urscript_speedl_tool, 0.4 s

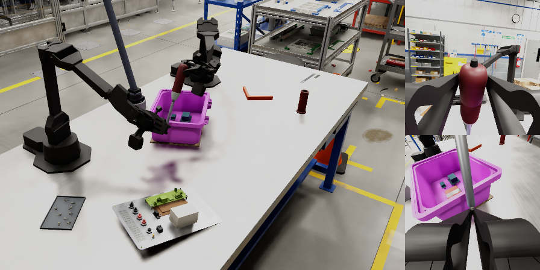R -120 721 1252, 44 59 68, 80 10 -60, 2. L -59 531 1328, -62 -18 -76, -78 0 63, 35. Camera 852, 2 52 86, 100 -3 0

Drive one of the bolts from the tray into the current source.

speedl(in_tool([0.007, -0.001, -0.003, 0.00, 0.00, 0.00]), a=5) # right
rq_move(255) # right
speedl(in_tool([0.005, -0.011, -0.006, 0.03, 0.01, 0.02]), a=5) # left
rq_move(159) # left
